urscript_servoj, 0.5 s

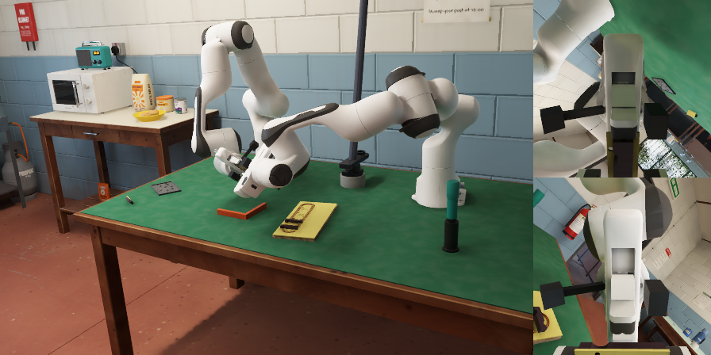R joints -24 18 21 159 120 92 -43, 465 -185 185, 55 82 17, 54 -50 67, 58. L joints -16 68 65 103 31 47 -72, 478 -165 190, -55 -81 -17, 63 -28 -72, 30. Camera 1935 900 729, -79 -54 -30, -54 84 -7
servoj([-0.4112, 0.3097, 0.3695, 2.7723, 2.1005, 1.6020, -0.7419]) # right
rq_move(69) # right
servoj([-0.2728, 1.1835, 1.1406, 1.7972, 0.5488, 0.8179, -1.2492]) # left
rq_move(160) # left

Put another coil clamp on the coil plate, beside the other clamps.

rq_move(100) # right
servoj([-0.2629, 1.1873, 1.1405, 1.7956, 0.5502, 0.8088, -1.2502]) # left
rq_move(255) # left
